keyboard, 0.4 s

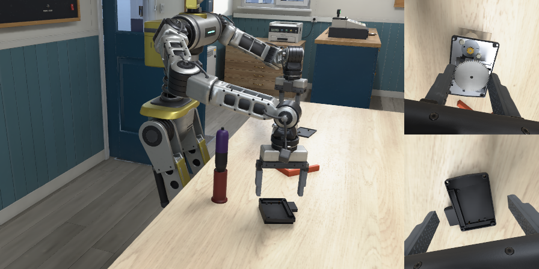R 216 490 986, -1 100 1, -100 0 -5, 100. L 342 421 1545, 0 100 0, 87 0 -50, 48. Base. Camera 1338, 1 33 95, 100 -3 0

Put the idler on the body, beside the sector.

R> f7 s1 L> f8 x10
